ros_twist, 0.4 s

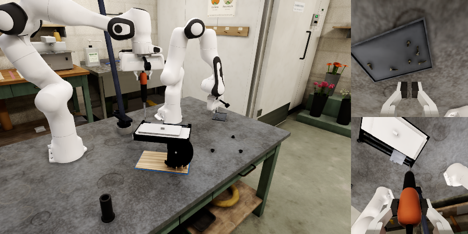R 305 -29 421, 1 0 -100, -34 -94 0, 34. L 224 645 53, 0 0 -100, 21 -98 0, 7. Camera 1133 -550 649, -69 60 -41, 65 76 2

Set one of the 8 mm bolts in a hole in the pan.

right_twist: {linear: {x: 0.003, y: 0.006, z: -0.030}, angular: {x: 0.00, y: 0.00, z: 0.00}}
right_gripper: {position: 0.024}
left_twist: {linear: {x: 0.029, y: 0.006, z: -0.053}, angular: {x: 0.00, y: 0.00, z: -0.35}}
left_gripper: {position: 0.009}
